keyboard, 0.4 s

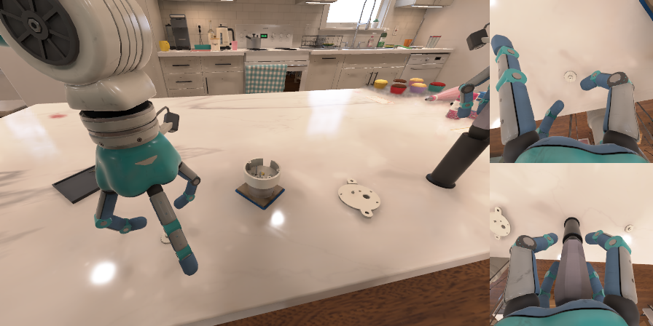R 433 108 299, 1 100 1, 86 0 -50, 57, tips 0 -35 123, 36 0 123, 0 35 123, -34 0 123. L -119 207 164, -1 100 0, 77 1 63, 38, tips 0 26 111, 93 0 111, 0 -25 111, -96 0 108. Base. Head -5 35. Camera 261, 0 57 82, 100 0 0

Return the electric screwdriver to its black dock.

R> r2 z16 index 0 0 1 middle 0 -1 1 L> x1
